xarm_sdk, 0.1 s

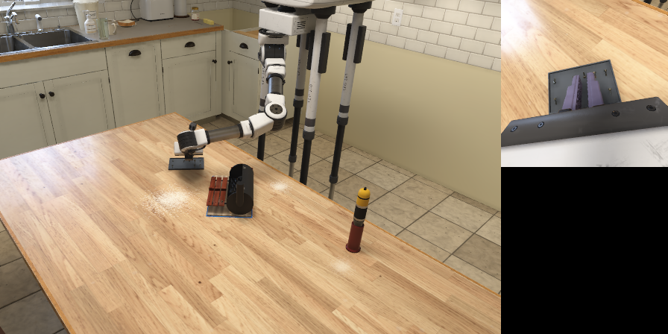R 699 2 59, -46 -62 -64, -81 59 1, 11. Base. Camera 1571 1299 891, -60 -63 -50, -74 67 4
arm.set_servo_cartesian([699.4, 2.4, 59.0, 179.5, -50.2, -125.7])
arm.set_gripper_position(86)
base.move(0.0, 0.0, 0.0)

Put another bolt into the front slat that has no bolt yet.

arm.set_servo_cartesian([701.2, -1.8, 40.3, 180.0, -52.0, -126.5])
